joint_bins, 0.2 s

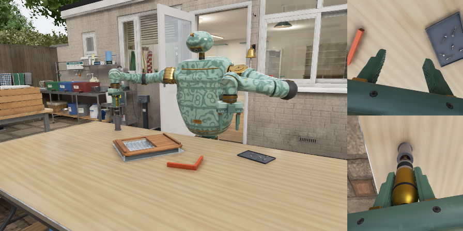R joints 121 109 -102 110 -136 122 40, 309 -567 940, 0 0 -100, 98 18 0, 31. L joints 69 66 -56 121 125 -124 127, 428 318 911, 0 0 -100, -56 83 0, 64. Torso joints 261. Base. Camera 1457 730 1182, -80 -56 -19, -57 82 -2

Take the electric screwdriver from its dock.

116 124 159 126 121 156 112 41 114 145 133 133 116 147 121 123 128 128 128 128
